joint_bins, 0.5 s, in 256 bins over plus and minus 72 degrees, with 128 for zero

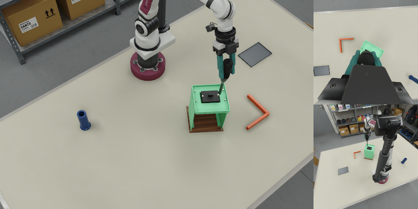R joints -10 7 90 -29 76 1, 425 45 1115, 34 -7 -94, -17 -99 1, 36. Camera 898 -643 2135, -43 33 -84, 61 79 0

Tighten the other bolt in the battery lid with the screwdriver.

128 126 133 129 124 130 1
